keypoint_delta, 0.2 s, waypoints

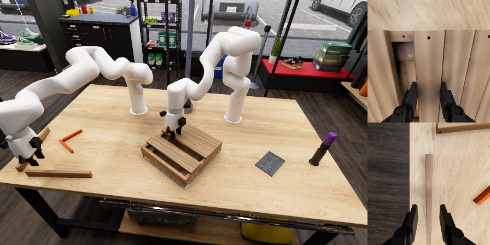R -639 678 569, 0 100 0, 1 0 100, 36. L -26 692 770, 0 100 0, 65 -1 76, 37. Camera 807, 2 63 78, 100 -3 0

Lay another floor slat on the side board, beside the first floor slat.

R500500500 L500501502477500471524500526
